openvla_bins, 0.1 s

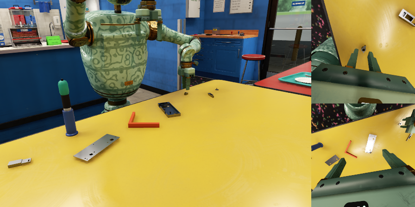R -28 -298 982, 3 94 35, 76 -24 61, 110. L 181 -98 1293, 3 94 35, 45 30 -84, 29. Base. Camera 411, -3 -94 -35

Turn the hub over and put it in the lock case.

128 128 128 128 128 128 255 128 128 128 128 128 128 68 128 128 128
